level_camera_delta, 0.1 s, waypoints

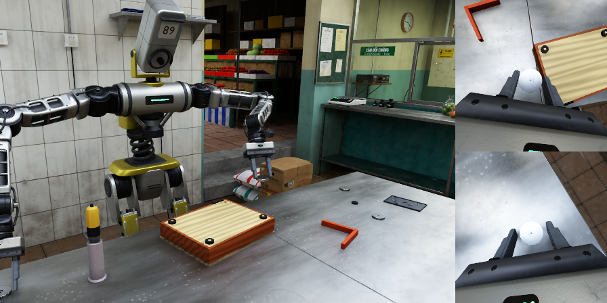R -562 570 788, 17 86 -47, -94 0 -33, 60. L 138 413 1275, 15 86 -48, -96 0 -29, 47. Base. Camera 587, 0 25 97, 100 -2 0

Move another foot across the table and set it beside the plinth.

R500500500500499500478 L500500500500500500490 B500500500
